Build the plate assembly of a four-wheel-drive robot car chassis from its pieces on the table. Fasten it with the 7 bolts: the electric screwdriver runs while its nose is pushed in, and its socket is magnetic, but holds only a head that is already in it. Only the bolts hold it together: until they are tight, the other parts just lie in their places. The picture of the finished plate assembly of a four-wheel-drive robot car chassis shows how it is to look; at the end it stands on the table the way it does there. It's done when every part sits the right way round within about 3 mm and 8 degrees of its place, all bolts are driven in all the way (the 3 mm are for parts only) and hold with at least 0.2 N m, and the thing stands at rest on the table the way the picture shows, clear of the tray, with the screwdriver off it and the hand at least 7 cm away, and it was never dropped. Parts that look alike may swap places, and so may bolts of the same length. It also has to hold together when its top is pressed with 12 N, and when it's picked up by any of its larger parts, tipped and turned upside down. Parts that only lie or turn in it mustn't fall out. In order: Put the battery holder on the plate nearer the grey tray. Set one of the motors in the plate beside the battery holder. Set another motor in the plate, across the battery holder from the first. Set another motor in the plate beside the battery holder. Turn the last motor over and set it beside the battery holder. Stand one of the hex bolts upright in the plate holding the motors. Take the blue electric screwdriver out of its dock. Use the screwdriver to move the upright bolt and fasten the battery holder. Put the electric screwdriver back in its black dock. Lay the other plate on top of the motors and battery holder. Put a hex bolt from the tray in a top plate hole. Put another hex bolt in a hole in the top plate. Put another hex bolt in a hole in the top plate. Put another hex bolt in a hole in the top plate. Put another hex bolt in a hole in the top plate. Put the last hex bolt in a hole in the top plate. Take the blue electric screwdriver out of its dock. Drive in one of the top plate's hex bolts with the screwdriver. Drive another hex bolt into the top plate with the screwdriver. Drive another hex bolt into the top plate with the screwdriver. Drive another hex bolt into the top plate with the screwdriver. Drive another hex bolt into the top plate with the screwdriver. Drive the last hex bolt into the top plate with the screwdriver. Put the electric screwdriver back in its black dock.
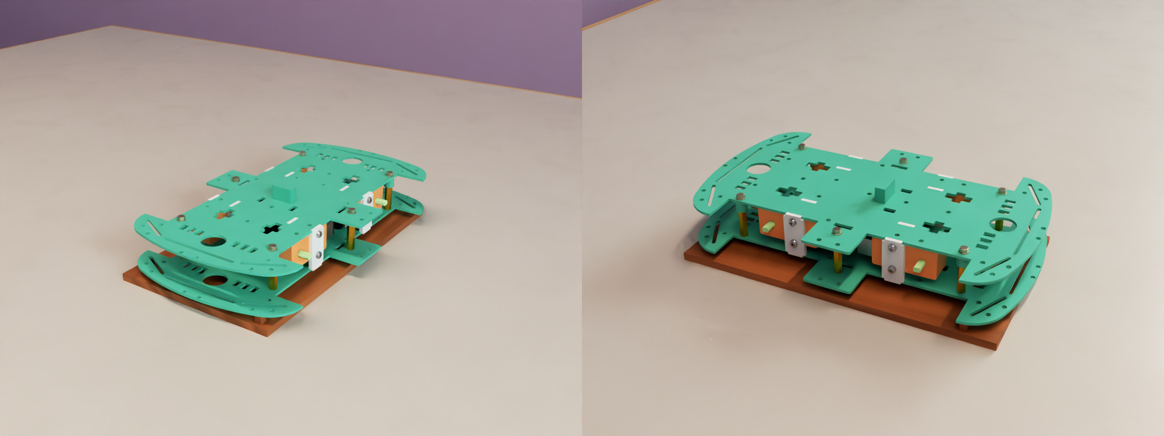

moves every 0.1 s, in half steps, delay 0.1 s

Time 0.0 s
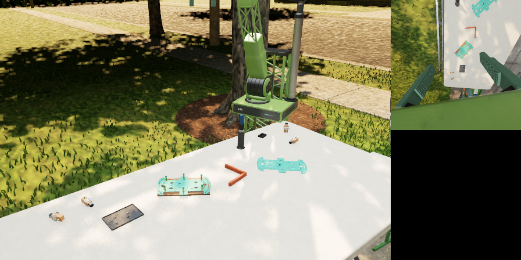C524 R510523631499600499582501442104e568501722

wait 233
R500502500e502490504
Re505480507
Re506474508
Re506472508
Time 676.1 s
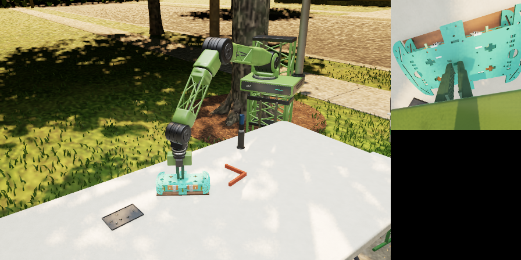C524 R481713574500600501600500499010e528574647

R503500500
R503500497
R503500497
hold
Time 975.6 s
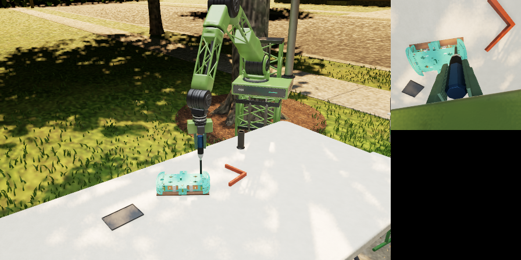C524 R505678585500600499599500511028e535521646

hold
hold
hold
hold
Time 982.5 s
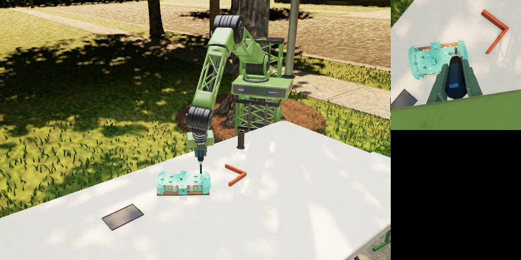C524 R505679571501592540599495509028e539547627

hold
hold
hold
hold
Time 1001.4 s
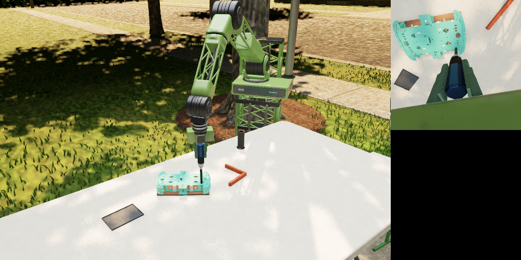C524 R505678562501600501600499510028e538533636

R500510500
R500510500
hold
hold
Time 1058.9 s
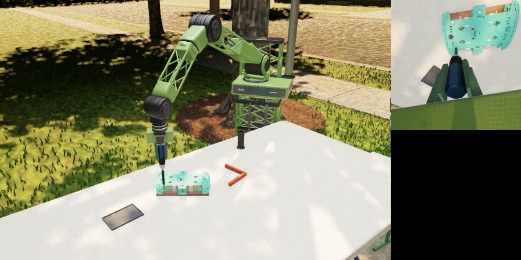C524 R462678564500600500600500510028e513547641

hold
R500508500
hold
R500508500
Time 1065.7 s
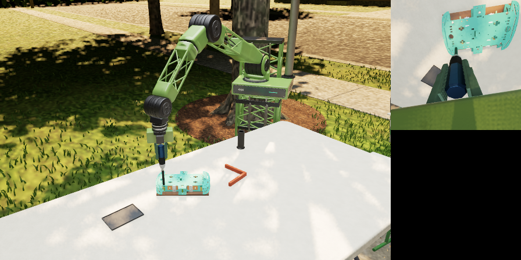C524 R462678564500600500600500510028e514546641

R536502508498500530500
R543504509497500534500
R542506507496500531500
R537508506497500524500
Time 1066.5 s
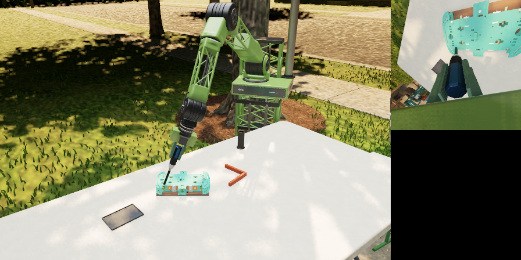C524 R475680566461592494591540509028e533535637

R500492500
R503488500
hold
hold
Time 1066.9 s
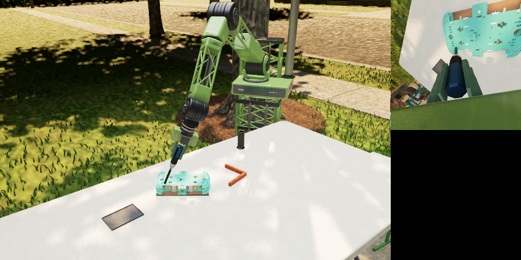C524 R476679566460592494591540509028e534534637

hold
hold
hold
hold
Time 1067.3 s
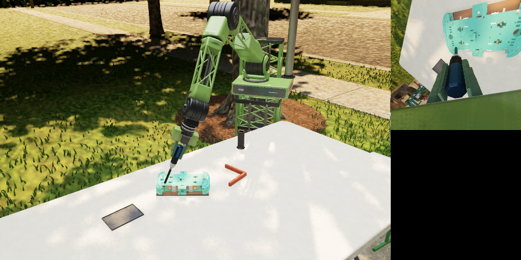C524 R475679566460592494591540509028e534534637

hold
hold
hold
hold
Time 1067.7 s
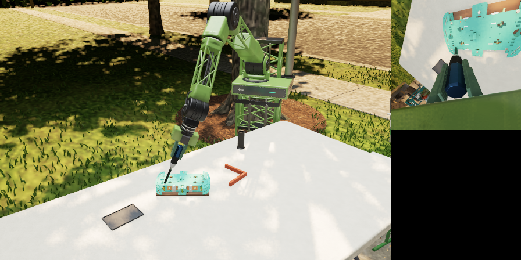C524 R475679566460592494591540509028e534534637

hold
hold
hold
hold
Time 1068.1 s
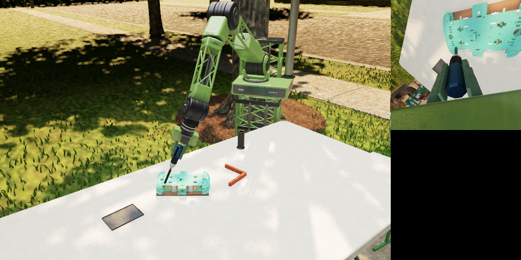C524 R475679566460592494591540509028e534534637

hold
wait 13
R499496502
R496492505500500497500
R491490511501500493500
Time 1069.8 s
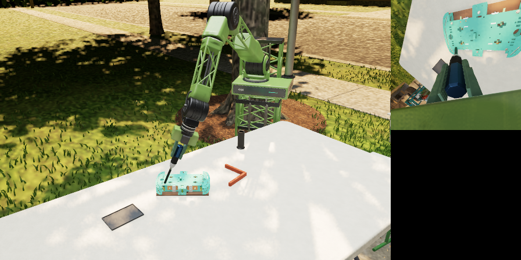C524 R475679566461592494591540509028e533533638

R485488517502500489500
R480488525503500481500
R475488534504500477500
R471488536504500474500
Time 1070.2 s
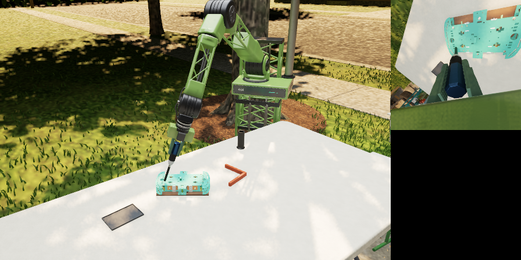C524 R472676571471596496595529509028e527531643

R470488537504500471500
R470488540504502471500
R468488539504500474500
R476490530503500479500
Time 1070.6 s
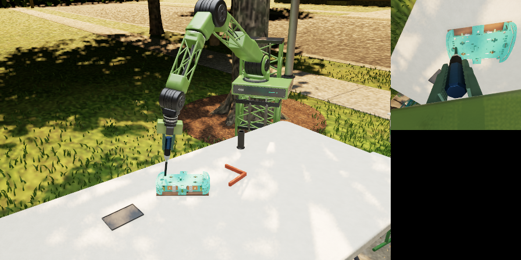C524 R466674578489599499599511509028e518531648

R486494519502500486500
R494496510
hold
hold
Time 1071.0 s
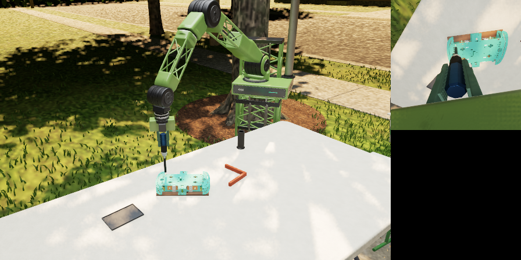C524 R462673583500600501600500510028e512532652

hold
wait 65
R500502503
R500506506
R500510506
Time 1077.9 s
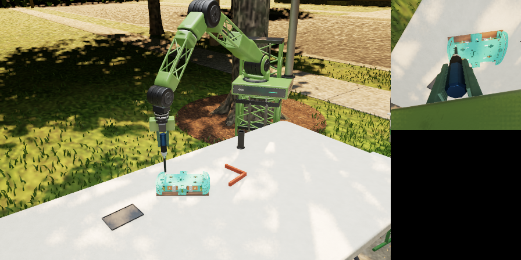C524 R462674583499600501600500510028e512532652

R502512507
R500510506
R500504503
R500502500
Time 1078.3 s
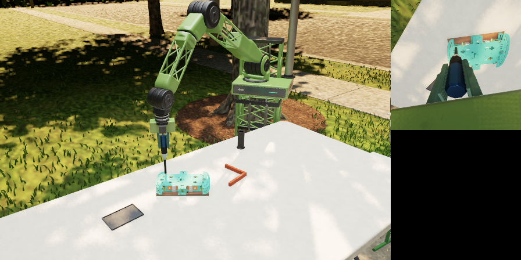C524 R462676585499600501600500510028e512533651

R500502500
R500504500
hold
R500504500
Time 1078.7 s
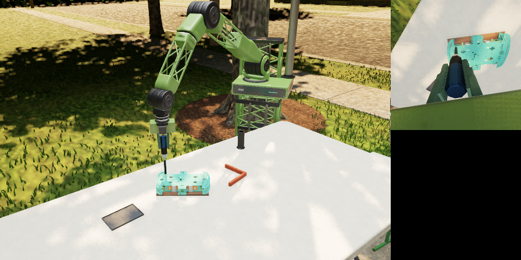C524 R462677585500600501600500510028e511533651

R500502500
R497504497
R497504495
R500506494
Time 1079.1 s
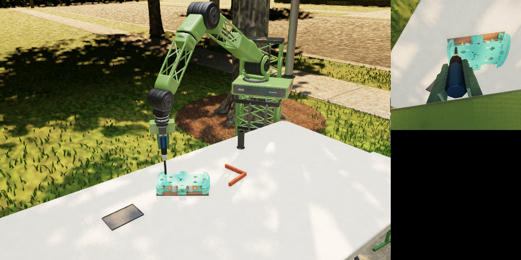C524 R462677584500600502600500510028e511534651

R503506497
R506504500
R506504502
R505506504
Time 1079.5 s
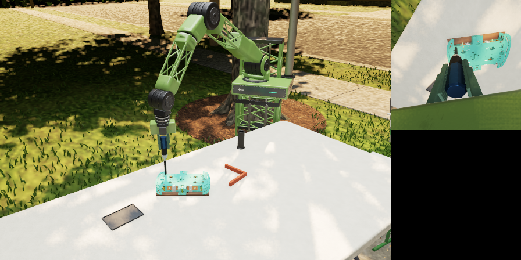C524 R463677584498600501599501510028e512533651

R502506504
R499506504
R498506506
R496506505
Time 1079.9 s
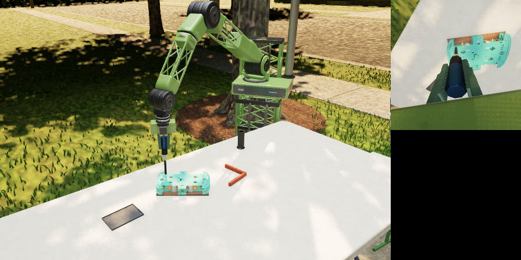C524 R463678585499600500599501510028e511533651

R494506500
R494508498
R495508496
R500508497
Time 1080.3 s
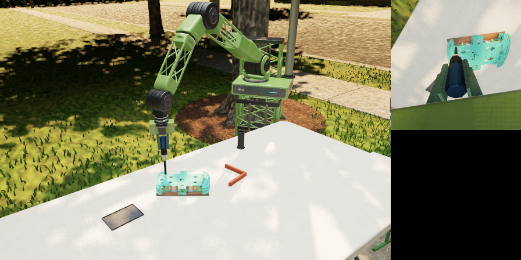C524 R462678585501600501599499510028e510534651

R503508500
hold
R502508501
hold
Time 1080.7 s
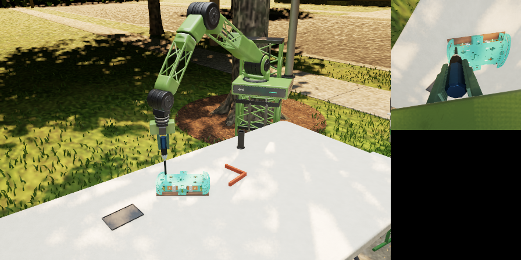C524 R462678585500600501599500510028e511534651

R500508500
hold
hold
R500508500
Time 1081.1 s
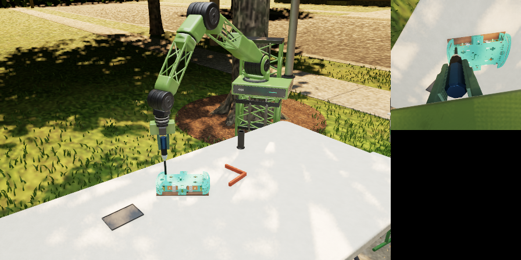C524 R462678585500600501599500510028e511534651

hold
R500510500
hold
hold
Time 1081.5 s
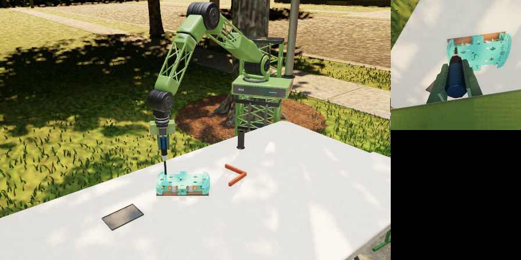C524 R462678585500600501600500510028e511534651

hold
hold
R500510500
hold
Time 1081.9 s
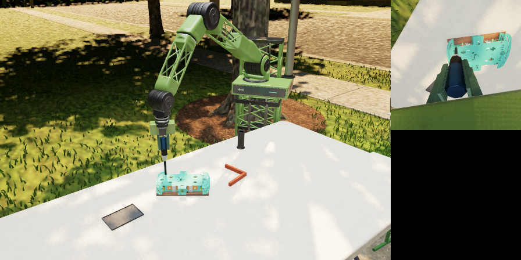C524 R462679585500600501600500510028e511535651

hold
hold
R500510500
hold
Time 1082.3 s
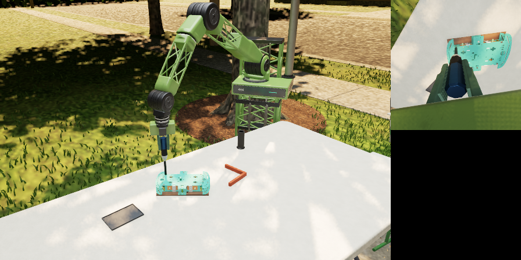C524 R462679585500600501600500510028e511535650

hold
hold
hold
hold
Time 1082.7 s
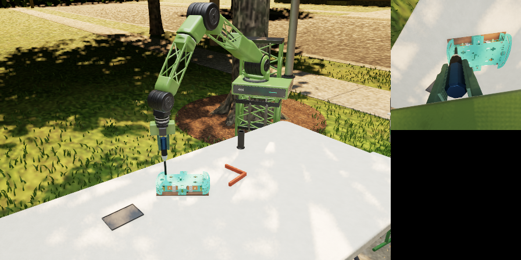C524 R462679585500600501599500510028e511535650

hold
hold
hold
hold
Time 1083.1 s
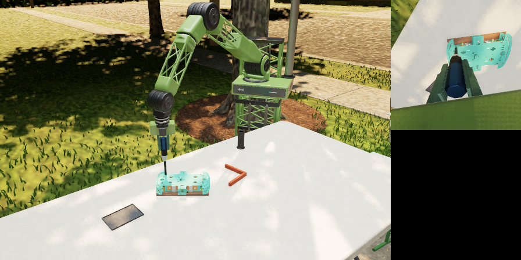C524 R462679585500600501599500510028e511535650

hold
hold
hold
hold
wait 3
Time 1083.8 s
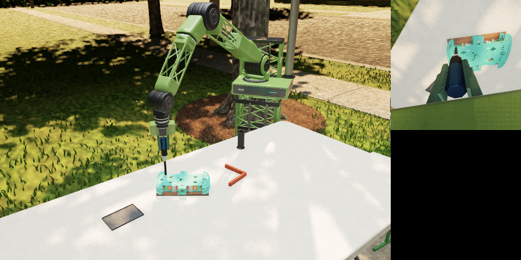C524 R462679585500600501599500510028e511535650

hold
hold
hold
hold
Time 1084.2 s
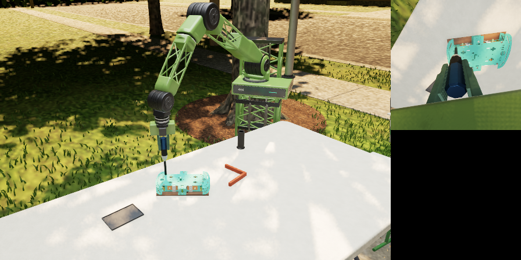C524 R462679585500600501599500510028e511535650

R500506500
R500502500
R500502500
R500502500
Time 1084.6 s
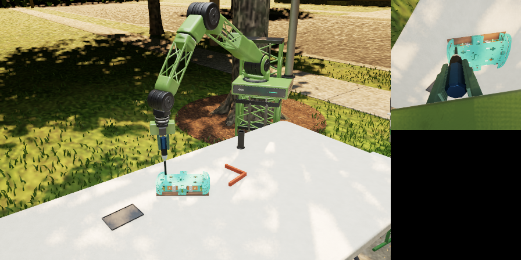C524 R462678585500600501599500510028e511534651

R500502500
hold
hold
R500508500
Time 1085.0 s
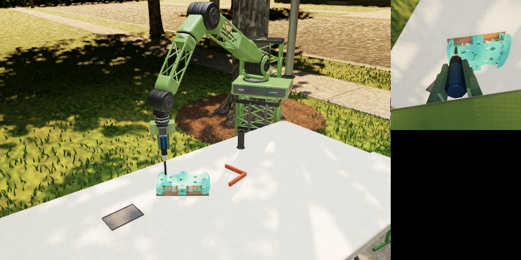C524 R462678585500600501599500510028e511534651

hold
R500510500
hold
R500510500
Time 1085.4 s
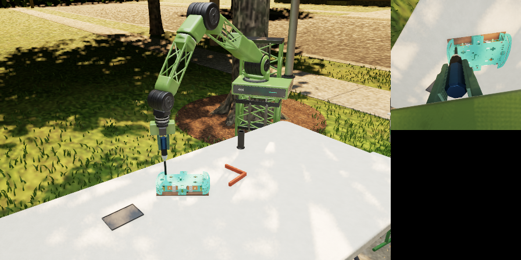C524 R462679585500600501599500511028e511534651

hold
R500510500
hold
hold
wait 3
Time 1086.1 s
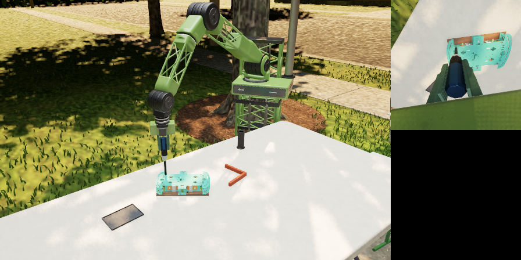C524 R462679585500600501599500510028e511535651

hold
R500506500
R500502500
R500500500
R500500500
hold
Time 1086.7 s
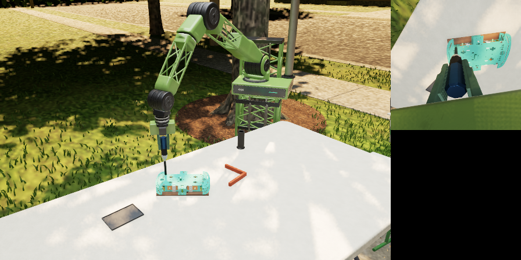C524 R462678585500600501599500510028e511534651

hold
hold
hold
hold
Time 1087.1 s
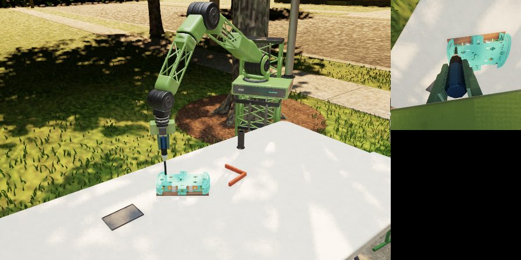C524 R462678585500600501599500510028e511534651

hold
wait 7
R500502500
R503500500500500503500
R515502495504500514500
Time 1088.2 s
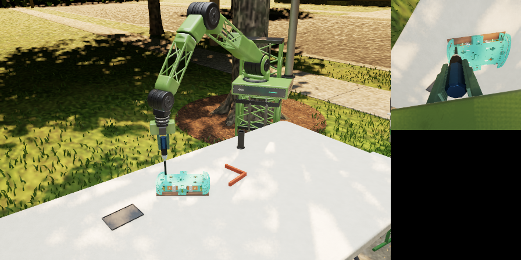C524 R463678585499600501599501510028e512534651

R533502489509500526500
R542506486511500533500
R544508486509500532500
R543512487509500529500
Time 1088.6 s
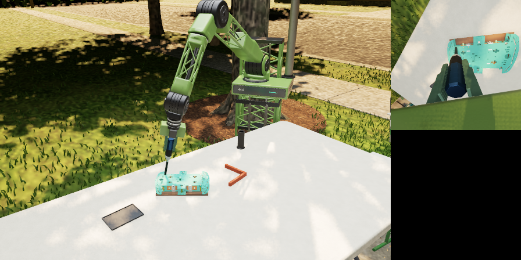C524 R470679582474596509596525511028e525532643

R542510489507500528500
R529506491505500515500
R510500498
R499494502
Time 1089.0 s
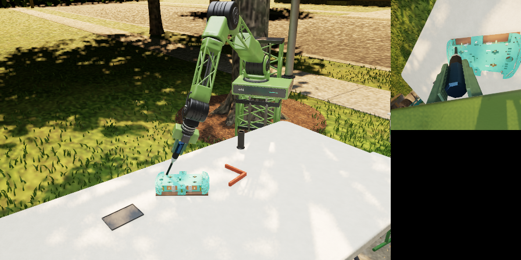C524 R476680580461591513592538512028e533533638

R502488501
hold
hold
R498498499
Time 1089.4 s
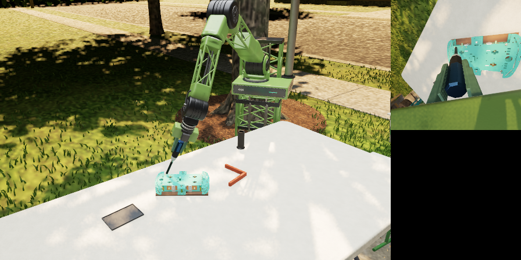C524 R476679581461591513592537512028e533532639

hold
hold
hold
hold
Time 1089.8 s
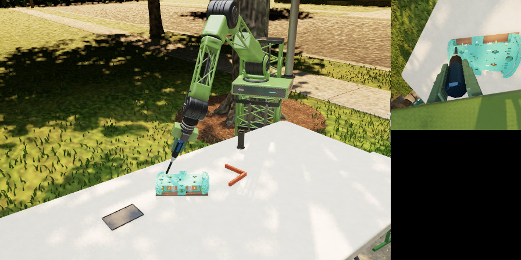C524 R476679580461591513592537512028e533532639

hold
hold
hold
hold
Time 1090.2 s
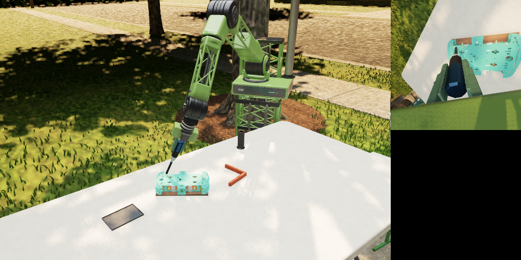C524 R476679580461591513592537512028e533532639

hold
hold
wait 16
R502496501
R503492503498500499500
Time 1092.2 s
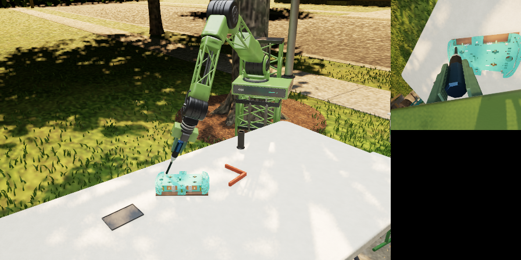C524 R476679581461591513592537512028e533532639

R509488505496500489500
R513486509494500479500
R515486513491500474500
R518486516490500469500
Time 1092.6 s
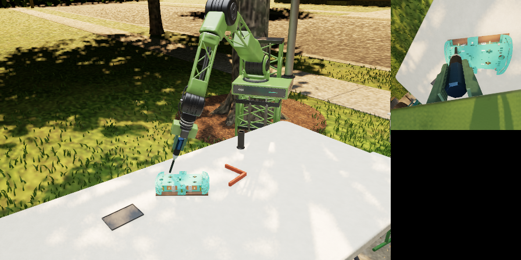C524 R478676583473596509596526511028e530528643

R521484516491500468500
R519486514491500468500
R516488509491500474500
R509490508493500481500
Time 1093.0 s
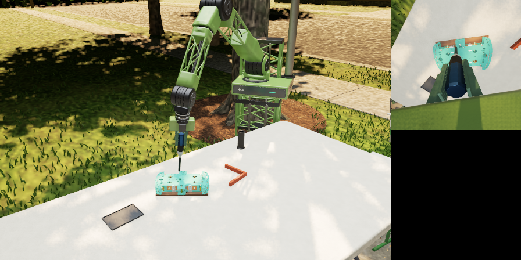C524 R482673585495600502599505510028e525523649

R507494504496500489500
hold
R500498500
hold
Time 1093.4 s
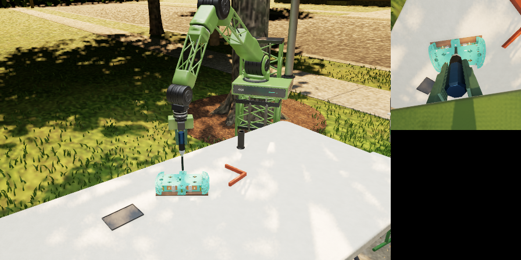C524 R483673586500600500600500510028e524523651

hold
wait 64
R502500501
R502504504
R499508507
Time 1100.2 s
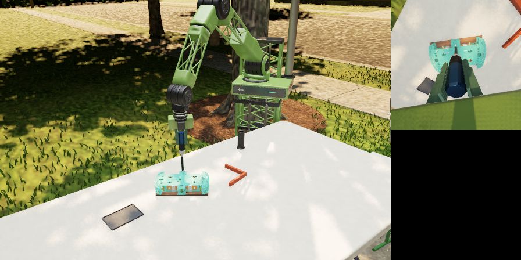C524 R483673586500600500600500510028e523523651

R499512510
R501512508
R500506503
R500502500
